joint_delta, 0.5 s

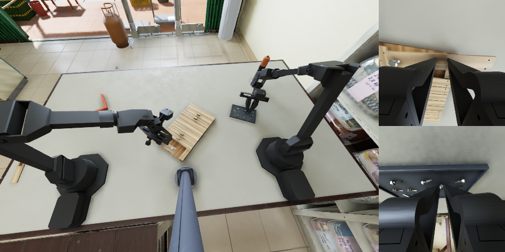R joints 4 22 111 15 81 19, 335 -400 17, -55 22 -80, -37 -93 0, 6. L joints 72 10 108 0 62 -144, 173 112 65, 0 1 -100, 59 81 1, 17. Head -6 60. Camera -94 -7 652, 50 -5 -87, -10 -100 0

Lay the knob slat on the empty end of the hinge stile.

R500500500500500500496 L548582420500497490495
